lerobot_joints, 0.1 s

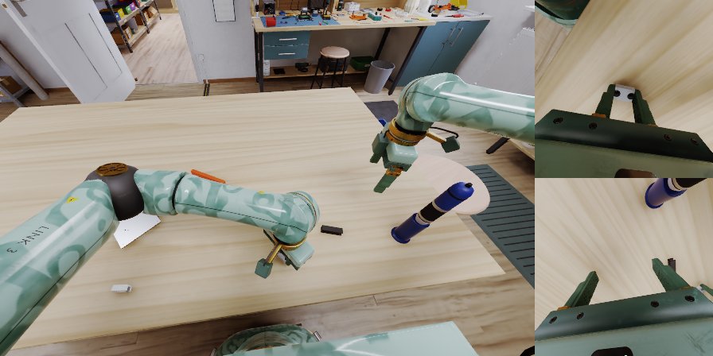R joints 102 66 -96 110 120 -102 5, 473 -340 131, 0 0 -100, -94 34 0, 95. L joints 83 -1 -101 103 101 -101 81, 329 -71 13, 0 0 -100, 84 54 0, 31. Torso joints 251. Base. Camera 179 -9 519, 62 -8 -78, -12 -99 0
{"right_j1.pos": 102.0, "right_j2.pos": 66.2, "right_j3.pos": -95.9, "right_j4.pos": 109.6, "right_j5.pos": 120.2, "right_j6.pos": -102.2, "right_j7.pos": 5.4, "right_grip.pos": 86, "left_j1.pos": 82.6, "left_j2.pos": -0.7, "left_j3.pos": -101.2, "left_j4.pos": 102.9, "left_j5.pos": 100.5, "left_j6.pos": -101.3, "left_j7.pos": 80.9, "left_grip.pos": 28, "t1.pos": 250.5, "forward.pos": 0.0, "left.pos": 0.0, "turn_left.pos": 0.0}

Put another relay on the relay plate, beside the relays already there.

{"right_j1.pos": 102.0, "right_j2.pos": 66.2, "right_j3.pos": -95.9, "right_j4.pos": 109.6, "right_j5.pos": 120.2, "right_j6.pos": -102.3, "right_j7.pos": 5.4, "right_grip.pos": 86, "left_j1.pos": 82.6, "left_j2.pos": -0.5, "left_j3.pos": -101.2, "left_j4.pos": 103.1, "left_j5.pos": 100.4, "left_j6.pos": -101.2, "left_j7.pos": 81.1, "left_grip.pos": 1, "t1.pos": 250.5, "forward.pos": 0.0, "left.pos": 0.0, "turn_left.pos": 0.0}
